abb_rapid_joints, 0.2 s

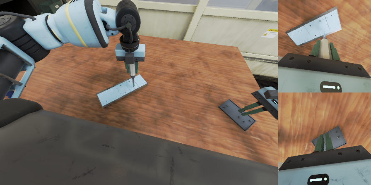R joints 96 76 -69 102 -82 87 -91, 447 -417 841, -9 23 -97, 90 44 2, 8. L joints 122 31 -85 100 -88 95 79, 509 120 922, 0 0 -100, 17 -99 0, 30. Torso joints 361. Base. Camera 197 15 1247, 51 12 -85, 22 -97 0
T_ROB_R: MoveAbsJ [95.7,75.9,-69.1,102.1,-82.4,87.3,-91.4], vmax, fine, tool0;
T_ROB_R: g_MoveTo 7.9;
T_ROB_L: MoveAbsJ [121.9,30.9,-85.4,100.2,-87.7,94.9,79.3], vmax, fine, tool0;
T_ROB_L: g_MoveTo 29.6;
Set_torso [360.5];
Set_base [0.0,0.0,0.0];

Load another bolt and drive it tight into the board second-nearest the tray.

T_ROB_R: MoveAbsJ [94.2,79.7,-69.5,102.4,-90.2,85.6,-95.4], vmax, fine, tool0;
T_ROB_R: g_MoveTo 8.9;
T_ROB_L: MoveAbsJ [122.1,30.8,-85.4,100.1,-87.7,95.0,79.4], vmax, fine, tool0;
T_ROB_L: g_MoveTo 14.5;
Set_base [0.1,0.1,0.0];
